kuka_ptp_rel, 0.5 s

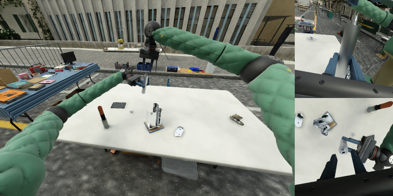R joints 100 18 -78 90 -82 94 -115, 786 109 471, 7 16 -98, -14 98 15, 36. L joints 65 42 -57 87 -33 80 -74, 798 128 346, -41 -90 -18, -91 41 -1, 29. Torso joints 659. Base. Camera 154 16 677, 82 12 -56, 14 -99 0

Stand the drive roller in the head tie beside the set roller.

R: PTP_REL {A1 -1.19, A2 0.00, A3 -0.66, A4 0.54, A5 -1.01, A6 -0.98, A7 -0.29}
L: PTP_REL {A1 -0.01, A2 0.03, A3 0.02, A4 0.06, A5 0.00, A6 -0.02, A7 0.01}
L: GRIP(0.0)
